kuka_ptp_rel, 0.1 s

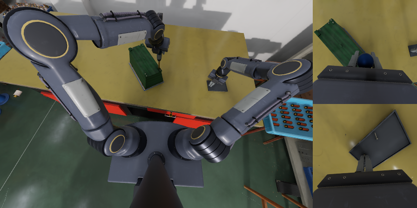R joints 37 49 22 82 -45 53 -139, 509 -401 775, 0 0 -100, -59 -81 0, 2. L joints -21 31 14 90 -43 48 38, 546 7 1035, 47 -12 -87, -26 -97 0, 35. Torso joints 480. Base. Camera 30 2 1469, 39 2 -92, 5 -100 0

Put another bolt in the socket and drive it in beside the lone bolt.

R: GRIP(0.3)
L: GRIP(0.2)
